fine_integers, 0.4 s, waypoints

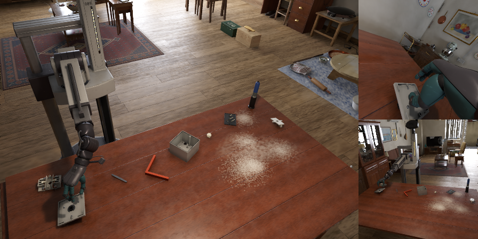R 701 -166 882, 27 -17 -95, 53 -79 30, 41, tips 16 23 121, 23 77 123, 6 80 122, -8 30 75, -18 31 67. Base. Camera 1477 -110 1919, -65 38 -66, 48 88 3
70128,-16624,88205,27416,8592,3067,4062,1595,2272,12070,2277,7713,12339,637,7955,12202,-829,3026,7472,-1753,3108,6680,0,0,0

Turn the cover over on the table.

70379,-15651,88366,27077,4589,2041,2074,1587,2667,12006,2318,7090,12231,637,7223,12171,-868,3029,7294,-1639,3086,6404,0,0,0
